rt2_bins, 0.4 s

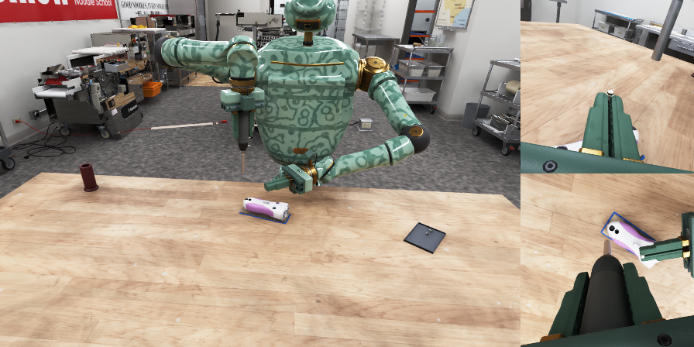R 480 -188 1020, 0 -1 -100, -50 87 -1, 32. L 490 -109 857, 50 -86 -7, -87 -50 0, 2. Base. Camera 1326 -76 1326, -89 -6 -45, -8 100 1

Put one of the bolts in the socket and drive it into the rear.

0 137 175 124 128 128 128 204 128 128 128 128 128 128 255 128 128 128
